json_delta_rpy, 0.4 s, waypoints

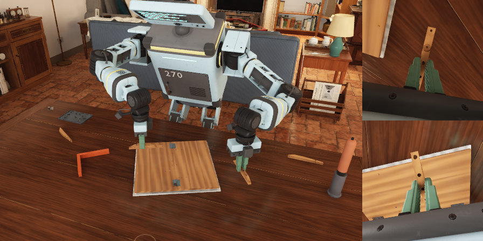R 566 -13 81, 0 1 -100, -91 -42 -1, 10. L 555 389 68, 0 0 -100, -55 83 0, 10. Base. Camera 1484 485 784, -82 -29 -50, -34 94 1

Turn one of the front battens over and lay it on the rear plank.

{"right": {"position": {"x": -0.1, "y": 0.0, "z": 0.1}, "grip": 0.00}, "left": {"position": {"x": 30.2, "y": -84.3, "z": 4.8}, "rotation": {"roll": -0.6, "pitch": -0.4, "yaw": 36.1}, "grip": 0.00}}
